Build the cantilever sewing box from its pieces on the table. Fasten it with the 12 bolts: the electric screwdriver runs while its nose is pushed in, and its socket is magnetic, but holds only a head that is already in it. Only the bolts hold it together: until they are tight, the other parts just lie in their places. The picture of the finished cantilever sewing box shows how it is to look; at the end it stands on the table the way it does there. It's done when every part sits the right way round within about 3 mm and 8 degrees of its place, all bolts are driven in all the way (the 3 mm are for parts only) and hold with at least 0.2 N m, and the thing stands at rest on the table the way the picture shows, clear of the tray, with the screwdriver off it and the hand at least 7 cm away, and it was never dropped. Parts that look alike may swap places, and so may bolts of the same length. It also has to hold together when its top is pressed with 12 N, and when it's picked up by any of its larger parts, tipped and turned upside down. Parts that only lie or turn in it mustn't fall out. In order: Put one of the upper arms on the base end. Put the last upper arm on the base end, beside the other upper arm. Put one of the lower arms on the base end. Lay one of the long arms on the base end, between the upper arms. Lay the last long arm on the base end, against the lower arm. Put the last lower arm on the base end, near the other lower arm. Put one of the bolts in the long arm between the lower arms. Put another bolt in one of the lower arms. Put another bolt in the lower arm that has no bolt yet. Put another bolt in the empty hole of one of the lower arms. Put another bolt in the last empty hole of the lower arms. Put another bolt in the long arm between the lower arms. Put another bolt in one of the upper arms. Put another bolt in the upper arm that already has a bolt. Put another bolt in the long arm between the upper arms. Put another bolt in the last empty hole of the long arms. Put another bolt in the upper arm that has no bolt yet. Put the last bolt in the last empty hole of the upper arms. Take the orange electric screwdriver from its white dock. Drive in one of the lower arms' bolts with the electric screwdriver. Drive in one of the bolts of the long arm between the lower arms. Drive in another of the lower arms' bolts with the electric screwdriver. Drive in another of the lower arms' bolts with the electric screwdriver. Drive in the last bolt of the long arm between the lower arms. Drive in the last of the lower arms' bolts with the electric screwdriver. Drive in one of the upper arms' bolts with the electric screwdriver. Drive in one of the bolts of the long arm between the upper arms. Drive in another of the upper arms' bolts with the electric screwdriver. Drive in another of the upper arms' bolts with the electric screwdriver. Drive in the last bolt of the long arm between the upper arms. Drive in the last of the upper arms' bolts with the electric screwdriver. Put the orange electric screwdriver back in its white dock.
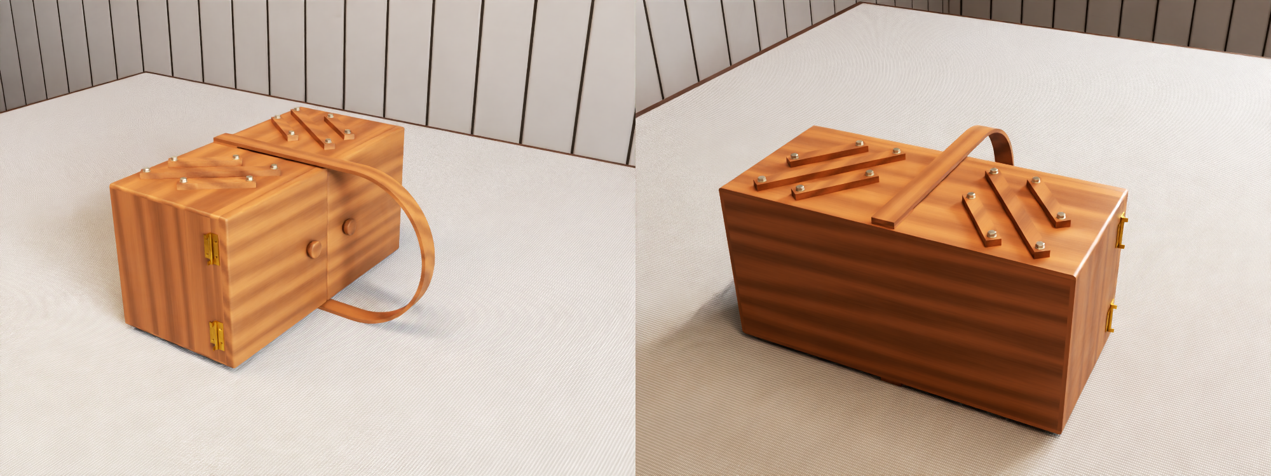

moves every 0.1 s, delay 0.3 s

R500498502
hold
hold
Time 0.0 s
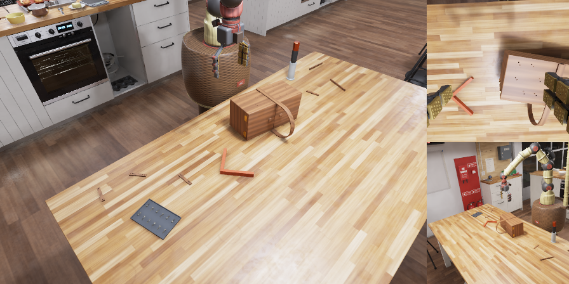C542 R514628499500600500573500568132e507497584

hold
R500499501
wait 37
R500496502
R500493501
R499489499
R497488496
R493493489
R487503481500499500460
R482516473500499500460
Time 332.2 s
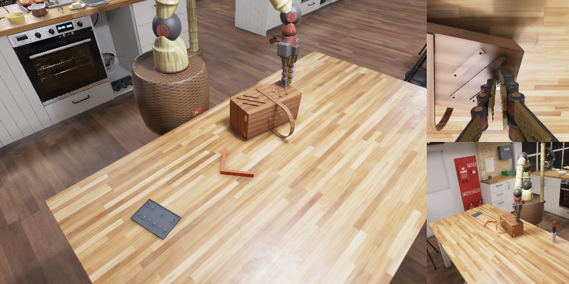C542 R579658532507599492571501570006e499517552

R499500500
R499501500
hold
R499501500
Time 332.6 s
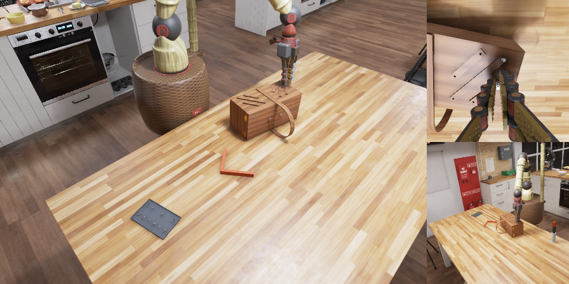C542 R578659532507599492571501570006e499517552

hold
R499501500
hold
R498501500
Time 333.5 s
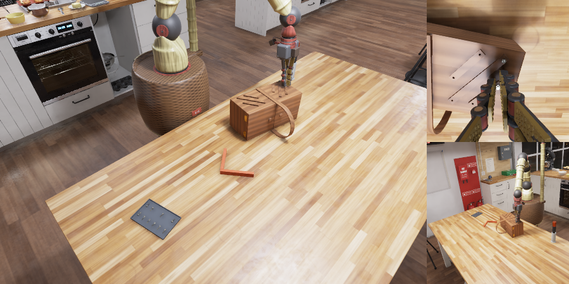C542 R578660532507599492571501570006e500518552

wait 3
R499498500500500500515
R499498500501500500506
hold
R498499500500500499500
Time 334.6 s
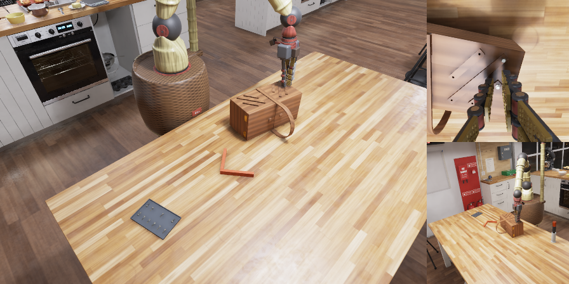C542 R579660532507599493571500570012e500518552

hold
hold
hold
hold
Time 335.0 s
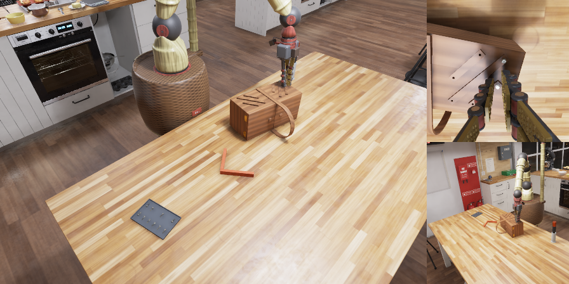C542 R578660532507599492571500570012e500518552

hold
hold
hold
hold
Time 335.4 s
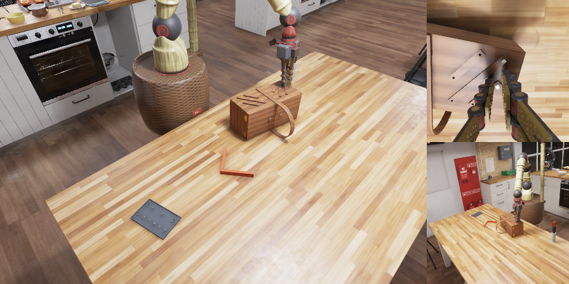C542 R578660532507599492571500570012e500518552

hold
hold
hold
hold
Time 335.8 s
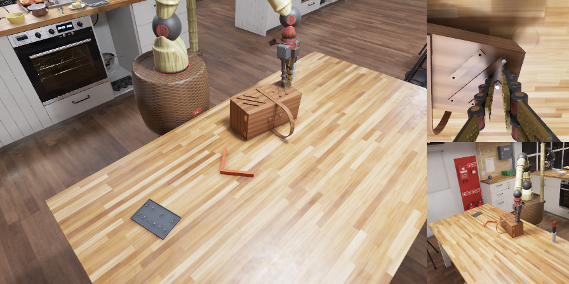C542 R578660532507599492571500570012e500518552

hold
hold
hold
hold
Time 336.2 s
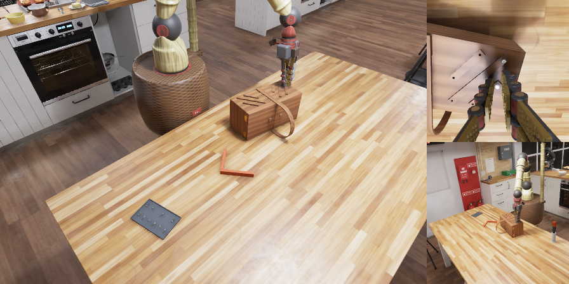C542 R578660532507599492571500570012e500518552

hold
hold
hold
hold
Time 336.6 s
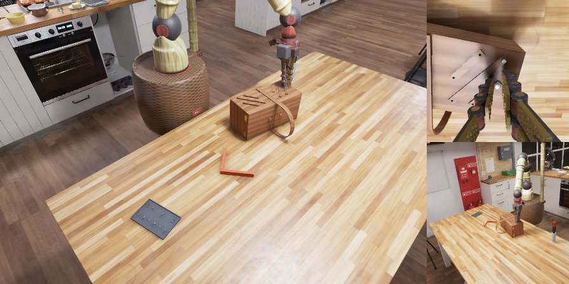C542 R578660532507599492571500570012e500518552

hold
hold
hold
hold
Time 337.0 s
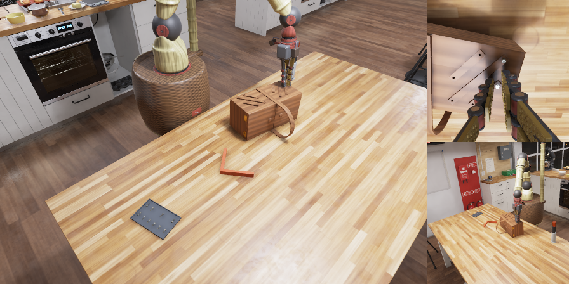C542 R578660532507599492571500570012e500518552

hold
R499497500
R499494501
R498490500
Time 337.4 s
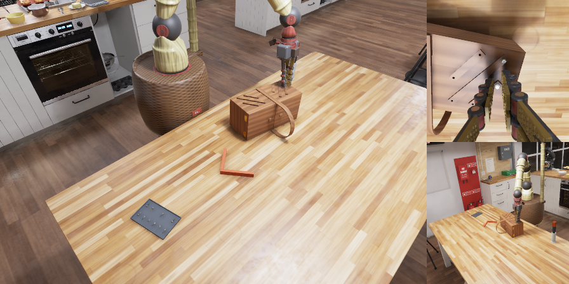C542 R578660532507599492571500570012e500518552

R495485496500499500500
R490483489500496501500
R482484480500493501500
R474489471500491501505
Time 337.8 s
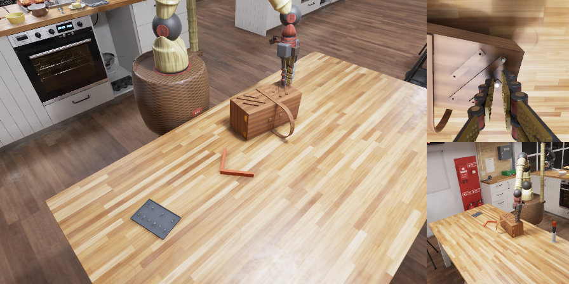C542 R578657532507599492571500571012e498516552

R466493463500488501500
R461496458500486502500
R458498455500486502500
R457498455499486502505
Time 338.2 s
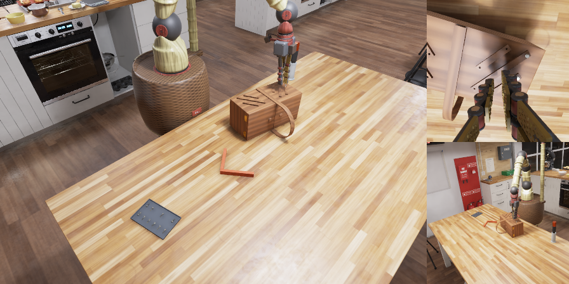C542 R571653523507600493563501577012e493514550

R457498456499485502500
R457498456499485502497
R458499455499485502500
R459501454499486503500
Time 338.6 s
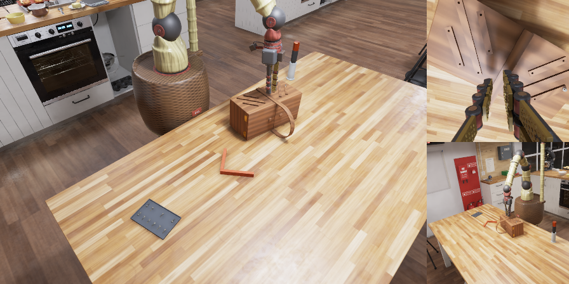C542 R555652505506600495546501589018e485511544

R461503455499486503500
R462505456499486502500
R461506457499485502500
R461508458499485502500
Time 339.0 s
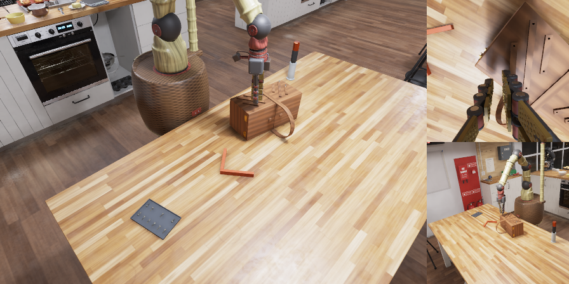C542 R539653487505600497527502596014e478510538

R462511458499486502500
R462515458499486502500
R461517458499486501500
R461517458499486501500
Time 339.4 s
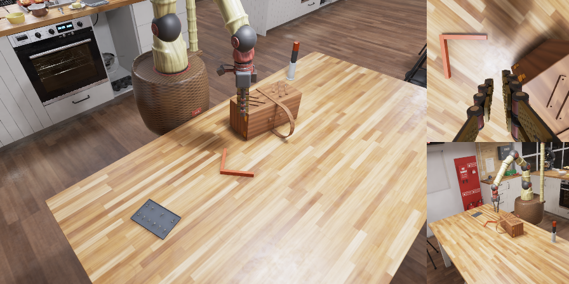C542 R524656470504600498507502600014e475512529

R461516458499486502500
R462517458499486502500
R463518459499486502500
R463518459499486501500
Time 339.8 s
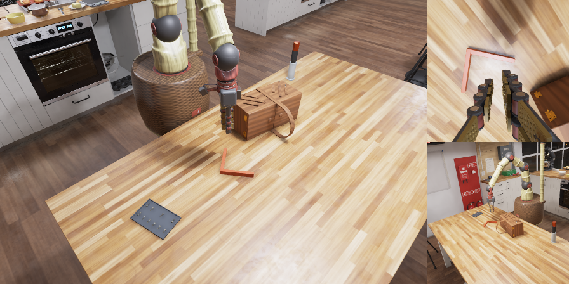C542 R509663452504600499487501599014e472516518

R463517458499486501500
R463516458499486501500
R462515458499486501500
R463515459499486501500
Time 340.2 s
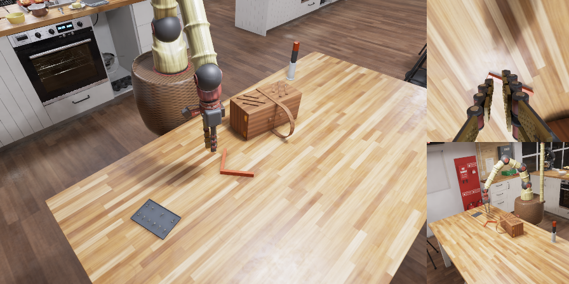C542 R494670435503600500468501595014e468523505

R464514459499486501500
R465514460499486501500
R462514461499486501500
R461516462499486501500
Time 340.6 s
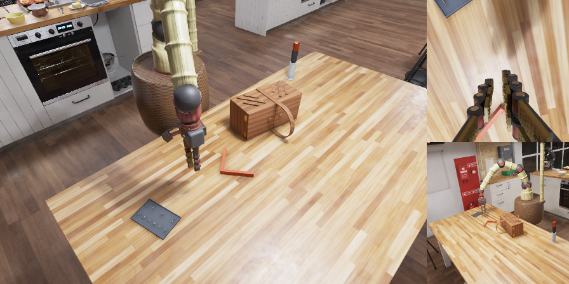C542 R478678416502600501448500585014e461534489

R462516460499486501500
R465516461499487501500
R470516463499488501500
R477518472499491501500
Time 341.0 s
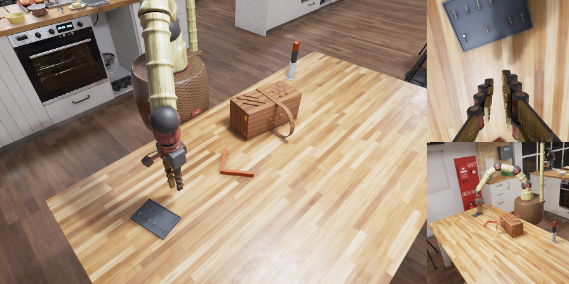C542 R464683402502600502434500575014e455541480

R485518481499494501500
R492516491499497501500
R498510497
R500505501
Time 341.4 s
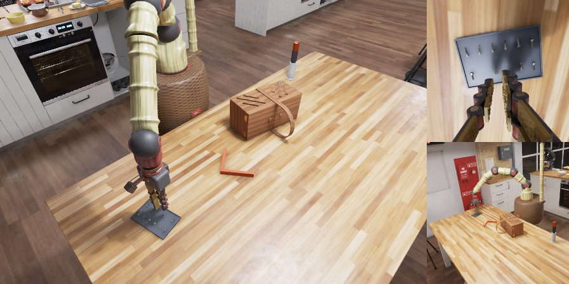C542 R453691388501600502423499564014e449554470

hold
hold
hold
hold
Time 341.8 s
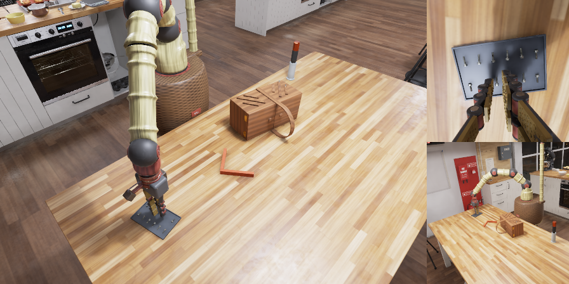C542 R452695387501600502422499563014e449559467

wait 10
R500498501500500500497
hold
R500499501
R501501501499501500500
R501503500499502500500
R501504500
R500503500
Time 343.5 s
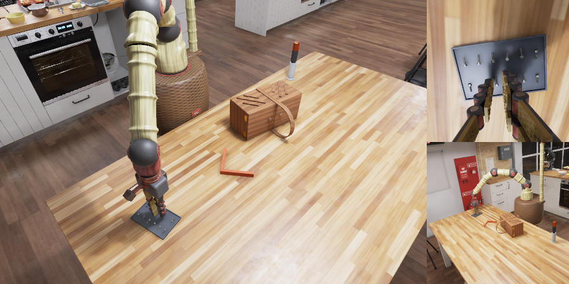C542 R452696386500600502422499563014e449559467

R500502501
R500501502
R500501502
R500501502
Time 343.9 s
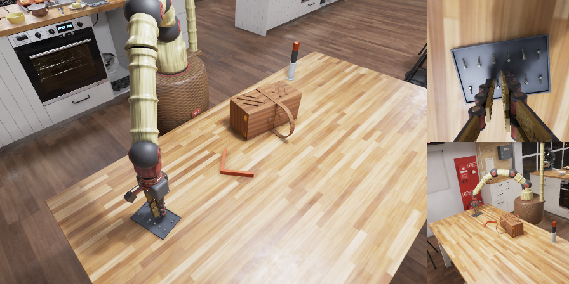C542 R452698386500600501423500564011e449560467

R500501502
hold
R500500502
R500500502500500500495
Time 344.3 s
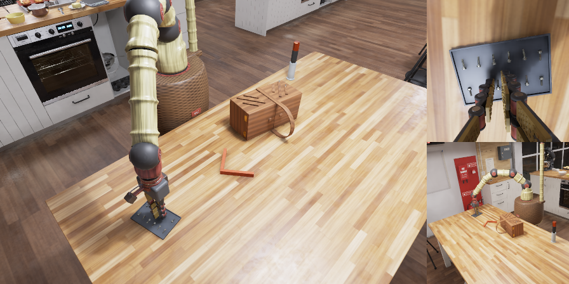C542 R452699386500600501423500564011e449561466

R500498501500500500495
R500498501500500500495
hold
hold
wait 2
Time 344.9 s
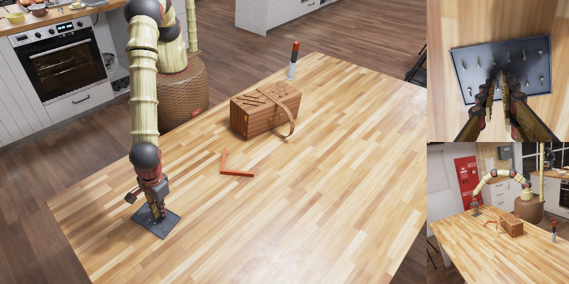C542 R452699386501600501423500564011e449561466

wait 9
R500497502
R500494502
R501490502500501500500
R503486505500504500500
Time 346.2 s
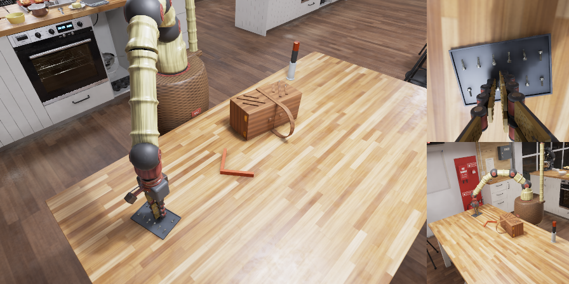C542 R452699386500600501423500564007e449561466

R507484510500509500500
R513484517500518500500
R520486526500526500500
R527489535500534500500
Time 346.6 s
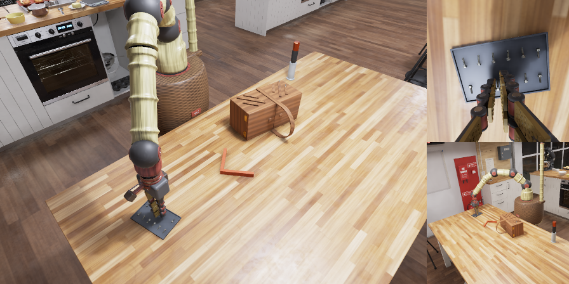C542 R452696387501600501425500566007e449559467

R531492540500539500500
R531496544500542500500
R530497544500542500500
R529496543501542500500
